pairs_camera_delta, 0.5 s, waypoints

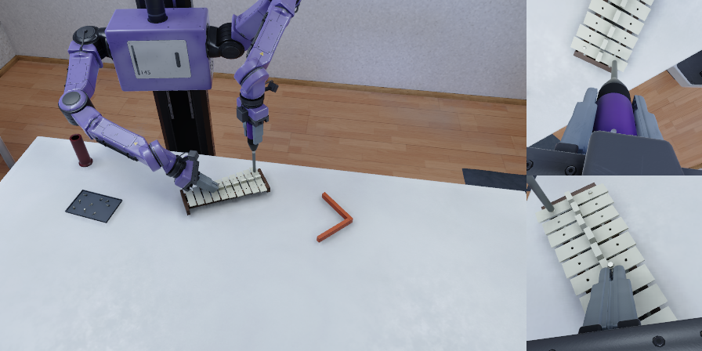R -158 36 1349, 76 45 48, 2 71 -70, 2. L -31 -122 1303, 0 70 72, -59 -58 56, 37. Base. Camera 1040, -1 -70 -72

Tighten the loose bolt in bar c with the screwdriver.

R: position x=+0 y=+3 z=+3 rotation rx=+0.2 ry=-0.4 rz=+0.5 grip=-2 | L: position x=-1 y=+1 z=+3 rotation rx=-0.3 ry=-0.1 rz=+0.0 grip=-10 | base forward=+0 left=+0 turn_left=+0.0
